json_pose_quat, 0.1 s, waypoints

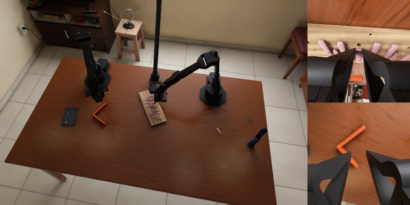R 338 -330 151, 2 1 -100, -49 87 0, 27. L 219 40 44, 24 -42 -87, 87 50 0, 12. Camera 1114 200 1395, -54 -10 -83, -18 98 -1
{"right": {"position": [0.338, -0.330, 0.151], "rotation": [0.009, -0.256, 0.967, 0.002], "gripper": 0.027}, "left": {"position": [0.219, 0.040, 0.044], "rotation": [0.216, 0.485, 0.838, -0.126], "gripper": 0.012}}

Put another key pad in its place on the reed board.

{"right": {"position": [0.337, -0.330, 0.150]}, "left": {"rotation": [0.216, 0.484, 0.838, -0.127], "gripper": 0.003}}
